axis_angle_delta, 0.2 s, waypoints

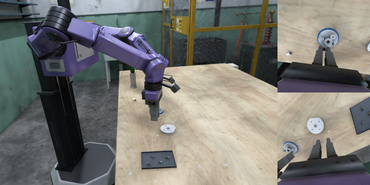R 566 -290 75, 3 -1 -100, -6 -100 0, 20. L 516 -113 40, -19 -7 -98, 35 -94 0, 13. Camera 683 -969 469, -24 89 -38, 97 24 -5

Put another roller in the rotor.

right position: -0.1 -0.1 0.0
left position: -0.3 -0.2 -0.4; rotation: 0.35 -0.94 0.00 8.5; gripper: 0.8
